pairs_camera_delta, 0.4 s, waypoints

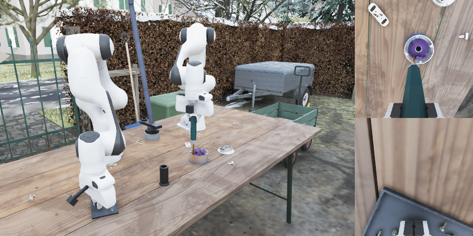R -304 330 969, 1 95 30, -74 -20 64, 2. L 82 7 1282, 0 95 30, 84 16 -52, 28. Camera 1387, 0 -95 -30

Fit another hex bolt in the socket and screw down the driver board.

R: position x=+21 y=-52 z=+2 rotation rx=+0.0 ry=+0.5 rz=+0.1 grip=-2 | L: position x=+0 y=-2 z=+0 rotation rx=-0.1 ry=+0.3 rz=+0.7 grip=-27
